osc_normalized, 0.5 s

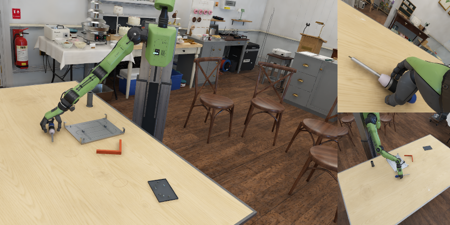R 497 -567 779, 0 -1 -100, 32 -95 1, 52, tips 15 13 125, 24 80 126, 6 81 125, -10 40 66. Base. Camera 2047 -93 1657, -91 10 -40, 4 99 15

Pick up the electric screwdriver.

[0.000, 0.000, 0.000, 0.000, 0.000, 0.000, 0.68, 0.011, 0.134, -0.026, -0.007, -0.076, -0.013, 0.000, -0.070, -0.013, 0.000, -0.001, -0.016, 0.000, 0.000, 0.000]
